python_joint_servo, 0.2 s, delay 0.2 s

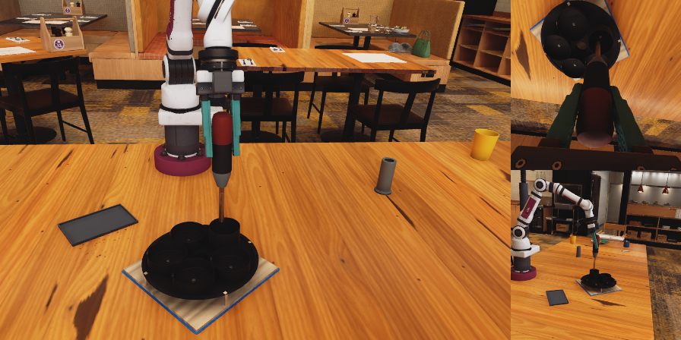R joints -13 19 97 -18 55 -6, 455 95 242, 31 3 -95, -11 99 0, 37. Camera 1101 59 519, -89 13 -44, 13 99 4
arm.servo_j([-0.225, 0.325, 1.685, -0.311, 0.960, -0.103])
arm.gripper.move(0.037)

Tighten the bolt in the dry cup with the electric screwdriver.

arm.servo_j([-0.239, 0.333, 1.682, -0.312, 0.950, -0.082])
arm.gripper.move(0.027)
